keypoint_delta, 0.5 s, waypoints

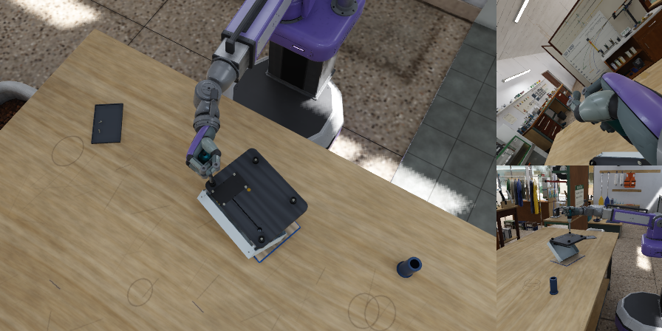R -83 938 374, 62 3 -79, -78 -7 -62, 0, tips 35 64 102, 18 32 74, 6 29 74, -9 26 68, -19 27 69. Base. Camera 1300, -2 92 39, 100 2 0

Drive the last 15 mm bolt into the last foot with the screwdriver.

R501504499500501500500501500t499501500i500499499m500500500r501500497l501500484 B500500500
